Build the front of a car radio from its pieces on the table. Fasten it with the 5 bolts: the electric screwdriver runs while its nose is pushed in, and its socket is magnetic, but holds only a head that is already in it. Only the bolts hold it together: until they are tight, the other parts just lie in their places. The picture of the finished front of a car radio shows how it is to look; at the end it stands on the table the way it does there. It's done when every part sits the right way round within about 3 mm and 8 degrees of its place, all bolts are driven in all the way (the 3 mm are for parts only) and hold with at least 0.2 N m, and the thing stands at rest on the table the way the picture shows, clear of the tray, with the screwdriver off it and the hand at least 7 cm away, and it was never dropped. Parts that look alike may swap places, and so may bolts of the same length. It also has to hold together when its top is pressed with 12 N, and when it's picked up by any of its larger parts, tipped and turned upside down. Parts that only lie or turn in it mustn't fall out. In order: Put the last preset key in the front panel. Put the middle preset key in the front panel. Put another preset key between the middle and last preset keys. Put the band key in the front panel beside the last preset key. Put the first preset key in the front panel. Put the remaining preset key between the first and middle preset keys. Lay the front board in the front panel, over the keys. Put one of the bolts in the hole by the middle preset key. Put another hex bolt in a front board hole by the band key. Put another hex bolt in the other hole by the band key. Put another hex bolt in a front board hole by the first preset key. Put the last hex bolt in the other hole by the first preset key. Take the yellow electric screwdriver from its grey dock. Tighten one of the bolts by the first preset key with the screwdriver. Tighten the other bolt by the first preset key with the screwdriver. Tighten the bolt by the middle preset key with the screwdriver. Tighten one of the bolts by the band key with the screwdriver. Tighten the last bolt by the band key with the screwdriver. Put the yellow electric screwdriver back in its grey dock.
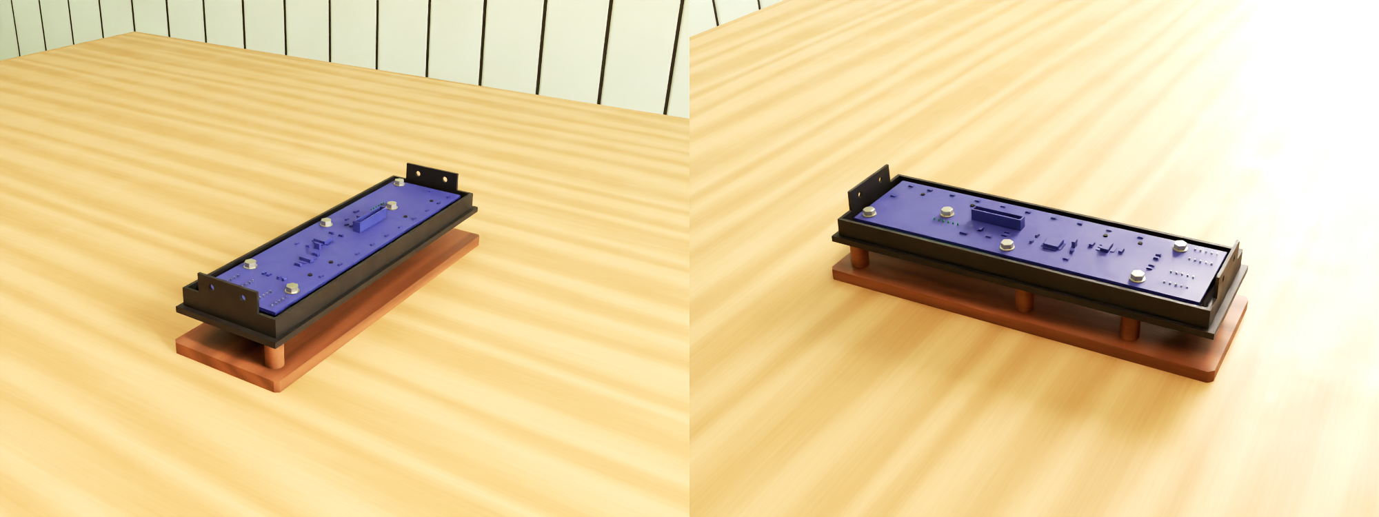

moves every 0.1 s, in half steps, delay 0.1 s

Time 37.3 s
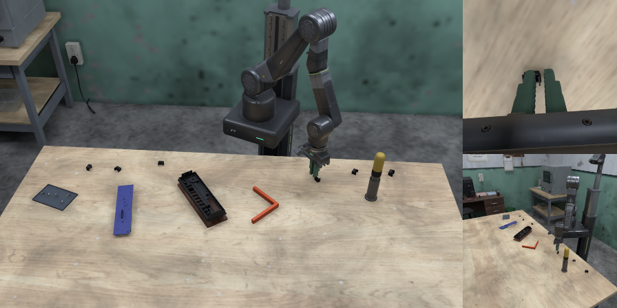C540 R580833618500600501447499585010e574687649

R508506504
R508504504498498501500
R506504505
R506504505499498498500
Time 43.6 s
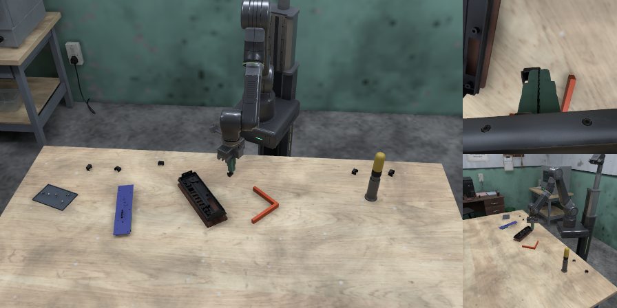C540 R496811601500600501563499578001e522676649

R400512480498536501500
R398514481498536501500
R405516483498532501500
R420520487500526503500
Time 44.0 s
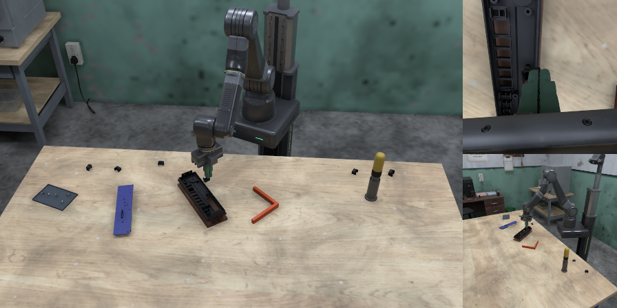C540 R474814596501600500582500558001e509682643

R440526490500518503500
R466530495498510501500
R489530498498504501500
R500524500
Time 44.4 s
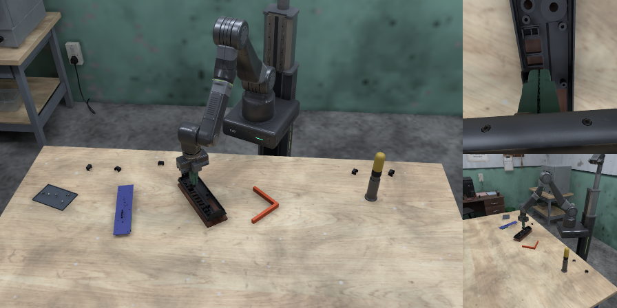C540 R463821594500600499588500548001e501688638

R501516502
hold
hold
hold
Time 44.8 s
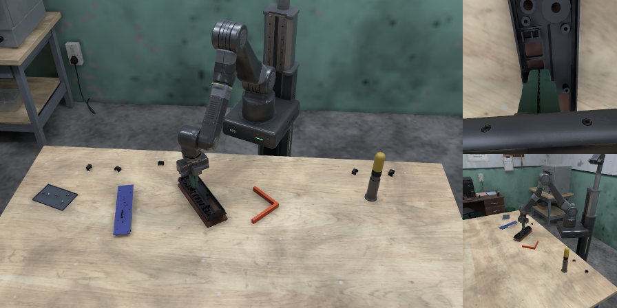C540 R463824594500600499588501548001e499690635

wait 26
R502502503
R504506505498498501500
R505508504
R504506502
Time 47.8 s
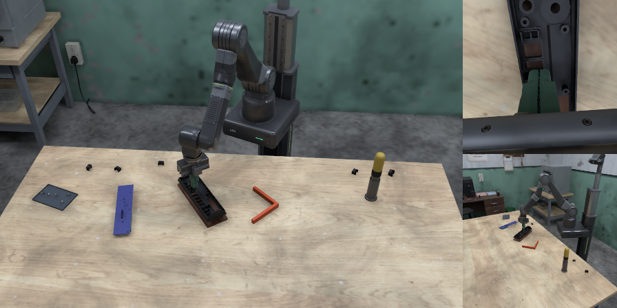C540 R463824594499600499588501548001e500690635

R501506502
R500508503
R500510503
R501510502
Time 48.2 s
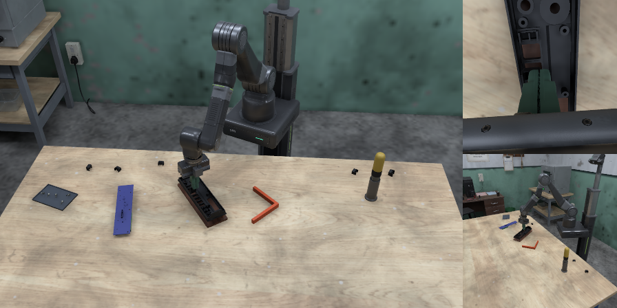C540 R464826594499600499587502549001e499691634

R501508502
R501506502
R500504503
R501506502
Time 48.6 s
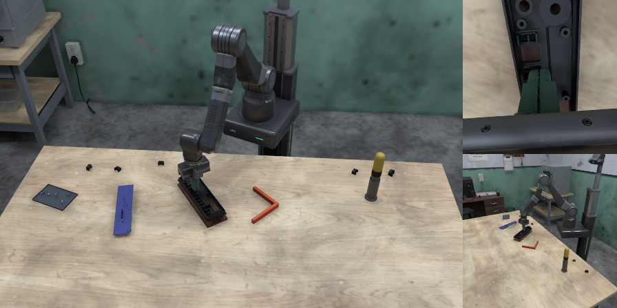C540 R464828594499600499587501549001e499692633

R501506502
R501508502
R501506502
R501506502
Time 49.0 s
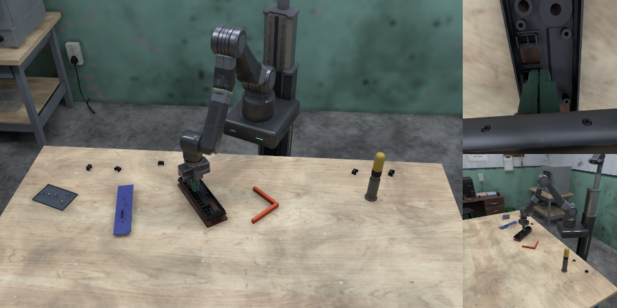C540 R464830594499600499587502549001e498693632

R501504502
hold
R501498502
hold
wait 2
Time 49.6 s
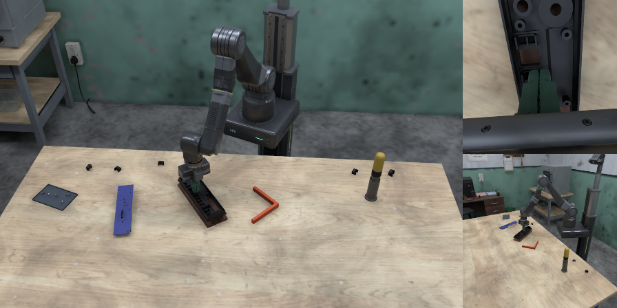C540 R464831594499600499587502549001e498693632

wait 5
R501498502500500500514
R501498502500500500508
hold
hold
hold
hold
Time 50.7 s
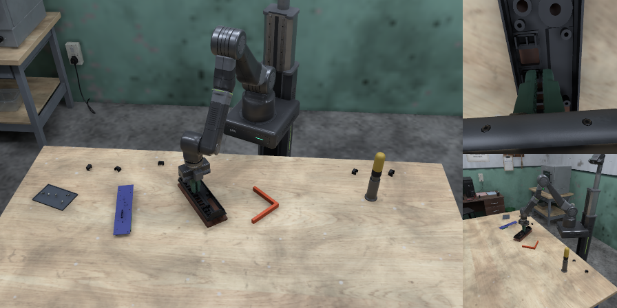C540 R464831594499600499587502549007e498693632

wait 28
R500496503
R500488503
R500476503
R498462504500498500500
R490454513503496500505
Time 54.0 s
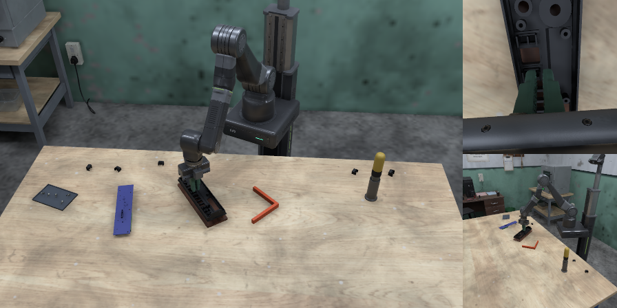C540 R464828595499600499587502549007e499692633

R474458529507490500500
R457466547509484498510
R441478564512478496500
R430486577515476494506
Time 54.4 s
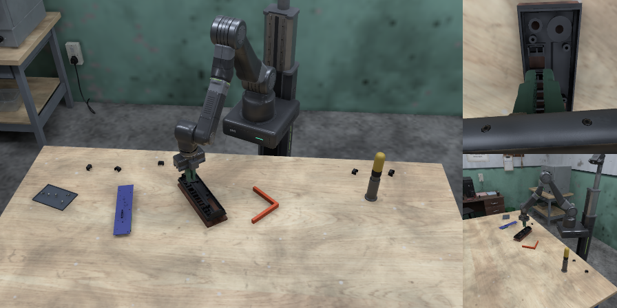C540 R458820600499600503584499555017e498687640

R427494579518476491500
R427500579517474490505
R430506580516476488500
R431512579516476488506
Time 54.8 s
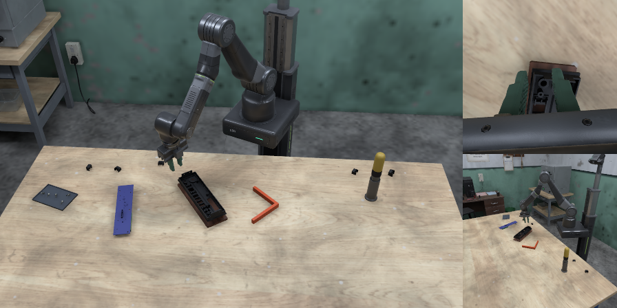C540 R443818617505599515571487569028e487688645

R431516579516476485500
R432520576514478482505
R435522573511480482500
R445520563509484486500
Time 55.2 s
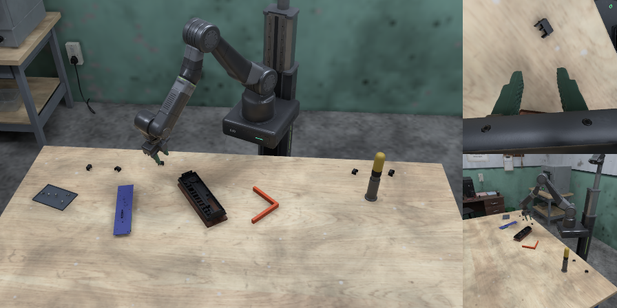C540 R427821634513596527555471578039e473695647

R463516547507488490500
R479510528504492495500
R492504513500496497500
R500500503500500500505
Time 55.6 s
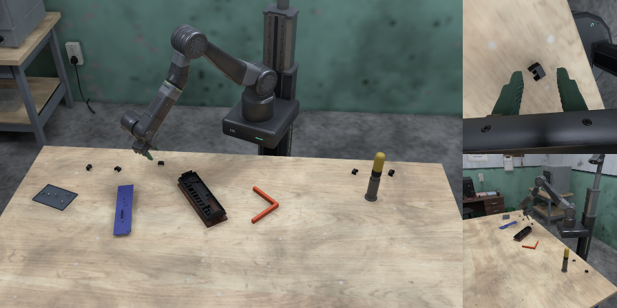C540 R418825645518593533545463581039e463701650

R503498500
hold
hold
R503498500500500500497
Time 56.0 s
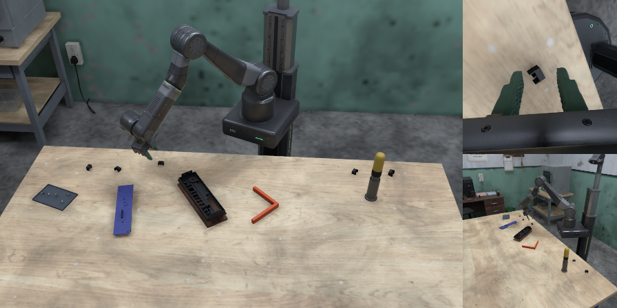C540 R418825645519593533545462581043e463701650

hold
hold
R503498500500500500507
hold
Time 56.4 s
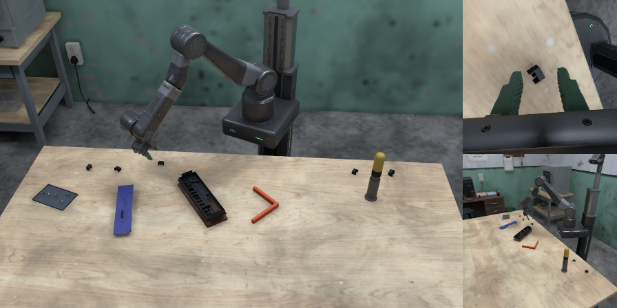C540 R418825645519593533545462581041e463701650

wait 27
R503500500497496500500
R503500500492494496500
R503498500485490494500
R501498502478486494500
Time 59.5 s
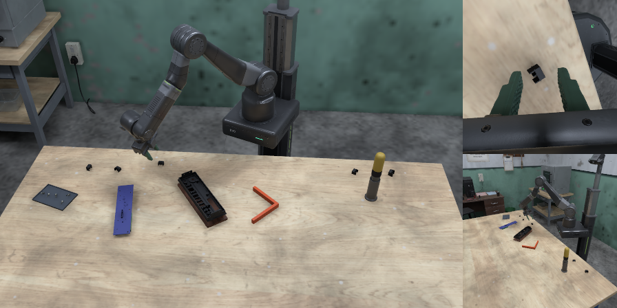C540 R418826645519593531542464583041e463701650

R502500503474482492500
R504500502471480492500
R504500502471480494500
R504500502470478497500
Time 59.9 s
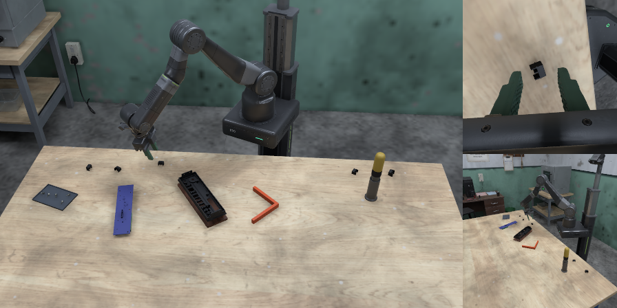C540 R418826645522596515529478593041e462698656

R502500503470478497500
R504500502470478500500
R504500502471478504500
R504500502472478506500
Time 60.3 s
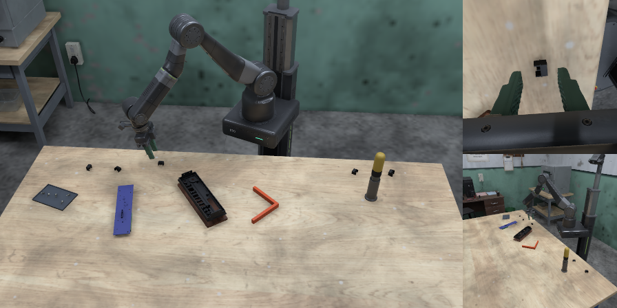C540 R418826645522597497513500599041e461696661

R504500502472478506500
R501500502472478509500
R501500502474478512500
R504500502476478515500
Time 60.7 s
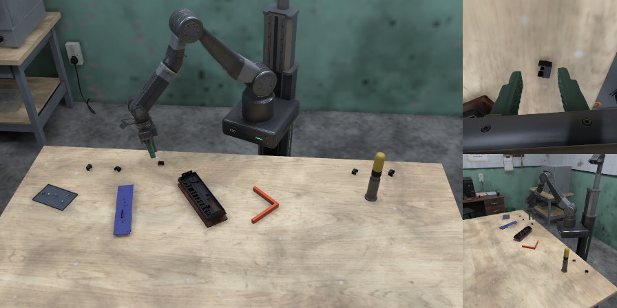C540 R418827645519596480495522597041e460694667

R504500502476478518500
R505500504477478520500
R505502504480478520500
R505502504482478523500
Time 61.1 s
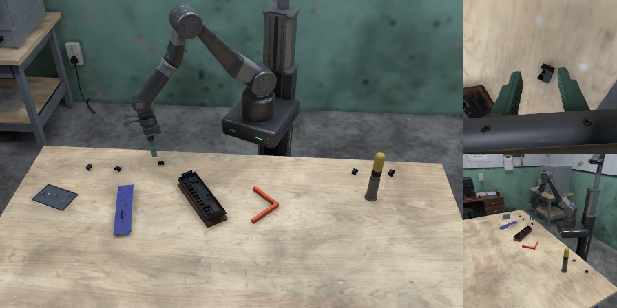C540 R418827646511593465476537590041e460692672

R502502503484478525500
R504502502486478525500
R502502503490480527500
R504502502494482525500
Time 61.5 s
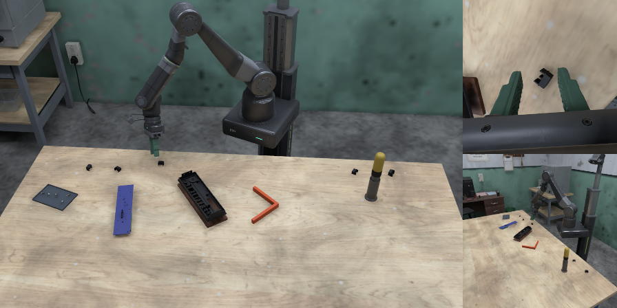C540 R419828646502589455455541579041e459691676

R503502500496486518500
R503500500497490512500
hold
hold
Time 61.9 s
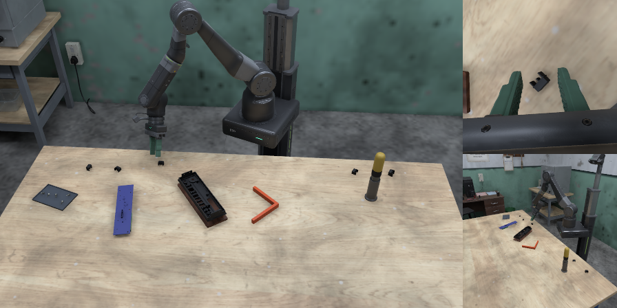C540 R419829646494587451441536572041e459691677

hold
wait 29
R503498500500500500503
R502498499502498499500
R503498498502492496497
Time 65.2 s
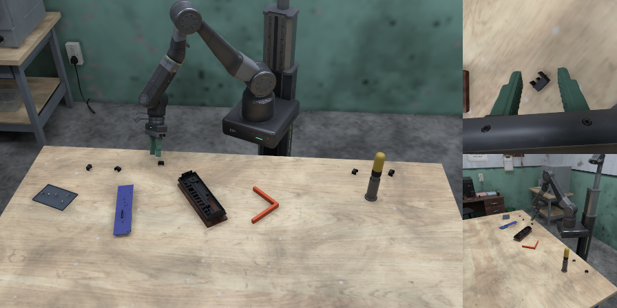C540 R419829646494587451440536572041e459691677

R504496495502484493500
R502494493506476491495
R503494490510472487500
R503494490512470486489
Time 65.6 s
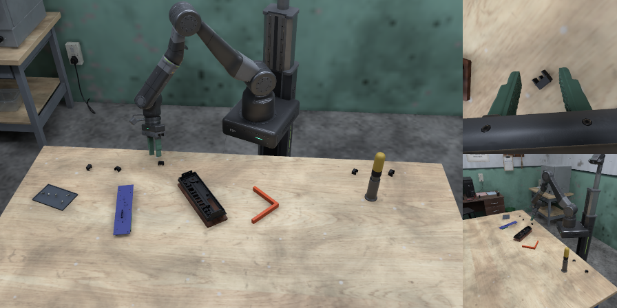C540 R419828645506589454433537564036e459692676

R503494490516468488500
R503494490519468488500
R504494489522470489500
R504496492524472489495
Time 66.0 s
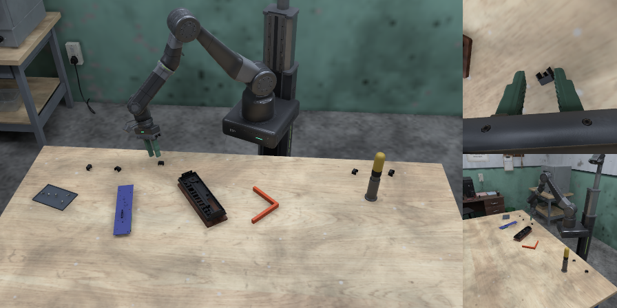C540 R420827643524592469423537551033e458695670

R504496492526472491500
R503496490527474492500
R503496490528474494500
R504496492530476493496
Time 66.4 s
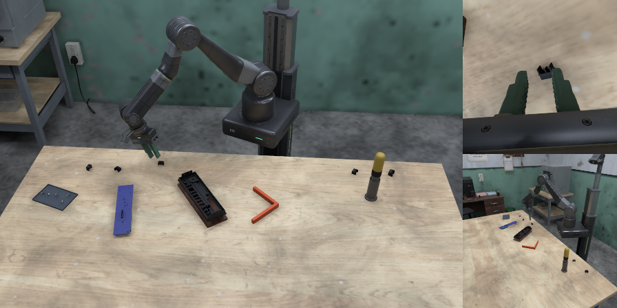C540 R420826641534594494416533542028e458699661

R504496492531478494500
R504498492532478496497
R503496490533480498500
R503496490533480500500
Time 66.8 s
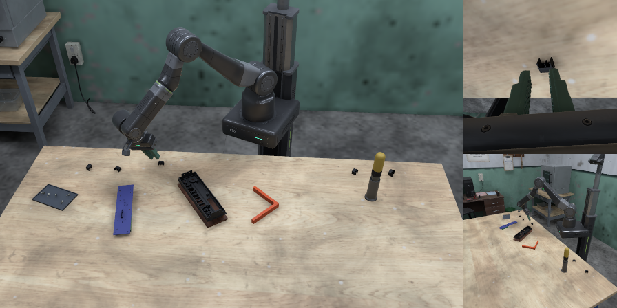C540 R420826639537590522410528534021e459705651

R504498492534480502500
R504500492534482502496
R502500493534484502500
R501498494535484504497
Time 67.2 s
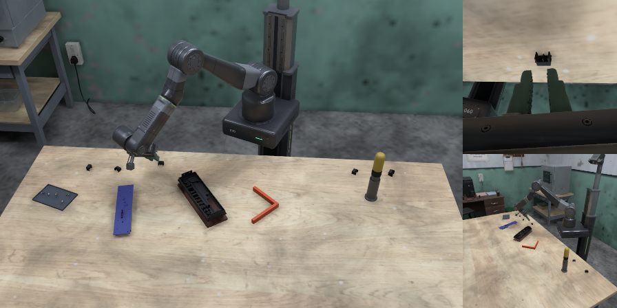C540 R420826637531581549406519527017e461712641

R501498494536484505500
R504500495535486507500
R504500495534486509500
R504500495534486509497
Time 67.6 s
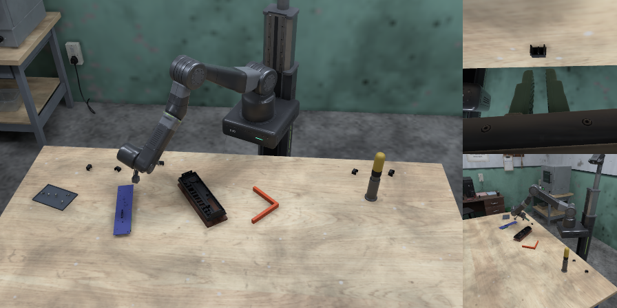C540 R420826636521566572402509520014e463721631

R503506498530490507507
R504514505522492506500
R504522509512494503500
R507528512506498501500
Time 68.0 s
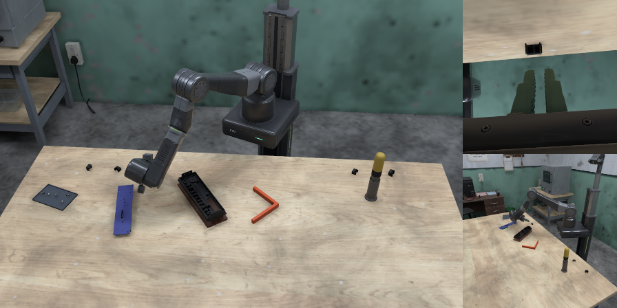C540 R421828635512551585401500513011e464730624

R504526512
R503516510
R502508506
hold
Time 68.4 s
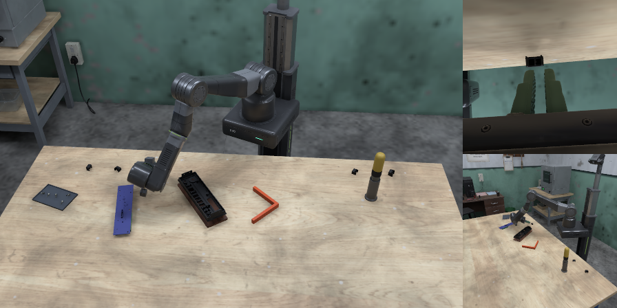C540 R421833637511550586401500513011e463734623

hold
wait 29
R501504504501498502500
R499510508
R500512513
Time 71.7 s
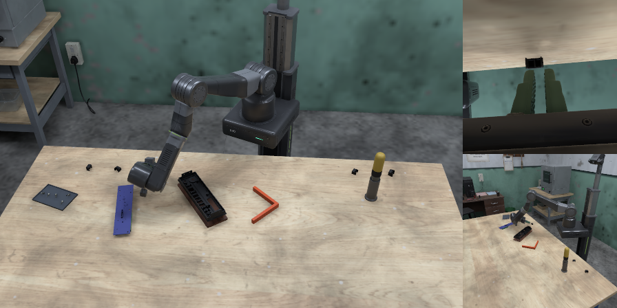C540 R421833638511550586401500513011e463735623

R502512516
R502512516
R504510515
R504506515
